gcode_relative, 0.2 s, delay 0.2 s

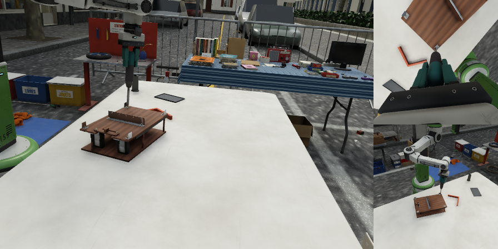R 678 -104 1024, -4 -7 -100, -74 -67 7, 32. Base. Camera 1051 -1331 1266, -9 93 -36, 99 13 7

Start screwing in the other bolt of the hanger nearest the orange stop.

G91 G1 X-2.5 Y-3.4 Z0.0 A0.8 B-0.7 C0.0 S0.0
